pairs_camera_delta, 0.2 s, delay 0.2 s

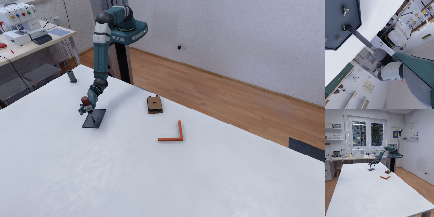R -442 13 881, -72 48 -50, 69 46 -56, 0, tips 35 65 102, 20 40 65, 5 40 64. Base. Camera 780, 2 -70 -71

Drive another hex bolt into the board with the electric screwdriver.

position x=+0 y=-4 z=-4 rotation rx=+0.2 ry=+0.1 rz=-0.2 thumb thumb_x=+0 thumb_y=+1 thumb_z=+0 index index_x=+2 index_y=+9 index_z=-7 middle middle_x=+0 middle_y=+6 middle_z=-4 | base forward=+0 left=+0 turn_left=+0.0
